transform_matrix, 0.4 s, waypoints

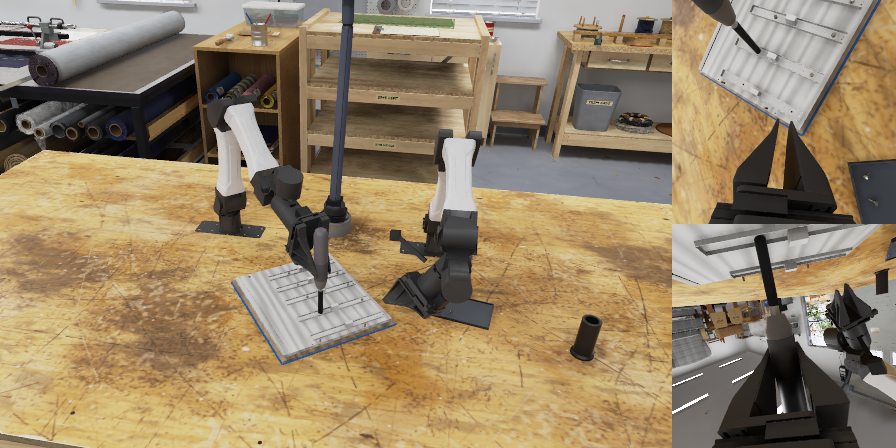R 416 41 135, 69 66 -29, -69 72 0, 31. L 405 192 75, 2 -57 -82, -77 51 -38, 14. Camera 1373 222 798, -86 -14 -49, -17 99 2
right matrix: -0.207 -0.693 0.691 0.416 -0.198 0.721 0.664 0.041 -0.958 0.000 -0.287 0.135; gripper: 0.031
left matrix: -0.634 -0.773 0.025 0.405 -0.644 0.510 -0.570 0.192 0.428 -0.377 -0.821 0.075; gripper: 0.014

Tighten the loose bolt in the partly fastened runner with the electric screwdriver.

right matrix: -0.207 -0.693 0.691 0.416 -0.198 0.721 0.664 0.041 -0.958 0.000 -0.287 0.134; gripper: 0.027
left matrix: -0.904 -0.427 0.026 0.393 -0.397 0.815 -0.421 0.237 0.159 -0.391 -0.907 0.064; gripper: 0.011
